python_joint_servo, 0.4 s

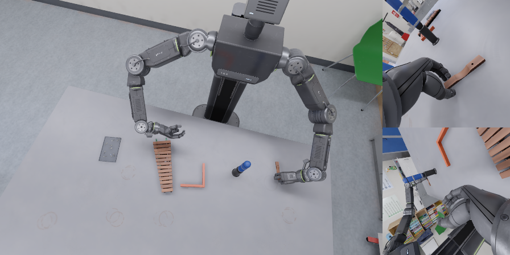R joints 44 63 -78 83 155 -74 37, 384 -204 187, -43 83 35, 23 47 -85, 33, tips 12 17 104, 20 62 105, 5 62 105, -8 33 55, -18 33 50. L joints 24 53 -37 61 102 -68 -97, 448 394 13, 0 0 -100, -23 97 0, 28, tips 12 -18 105, 20 -59 105, 6 -59 105, -8 -34 56, -18 -33 50. Torso joints 780. Base. Camera 772 -102 1137, -40 -5 -92, -24 97 5
right.servo_j([0.762, 1.093, -1.358, 1.445, 2.711, -1.286, 0.646])
right.gripper.move(0.033)
right.move_thumb(0.012, 0.017, 0.104)
right.move_index(0.020, 0.062, 0.105)
right.move_middle(0.005, 0.062, 0.105)
right.move_ring(-0.008, 0.033, 0.055)
right.move_little(-0.018, 0.033, 0.050)
left.servo_j([0.419, 0.925, -0.644, 1.065, 1.787, -1.182, -1.688])
left.gripper.move(0.028)
left.move_thumb(0.012, -0.018, 0.105)
left.move_index(0.020, -0.059, 0.105)
left.move_middle(0.006, -0.059, 0.105)
left.move_ring(-0.008, -0.034, 0.056)
left.move_little(-0.018, -0.033, 0.050)
torso.move(0.780)
base.move(0.000, 0.000, 0.000)

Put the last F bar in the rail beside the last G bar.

right.servo_j([0.763, 1.092, -1.359, 1.443, 2.710, -1.287, 0.647])
right.move_little(-0.017, 0.033, 0.049)
left.servo_j([0.424, 0.918, -0.645, 1.052, 1.787, -1.186, -1.696])
left.gripper.move(0.013)
left.move_thumb(0.012, -0.027, 0.104)
left.move_index(0.020, -0.051, 0.105)
left.move_middle(0.006, -0.051, 0.105)
left.move_ring(-0.008, -0.034, 0.055)
left.move_little(-0.018, -0.033, 0.049)
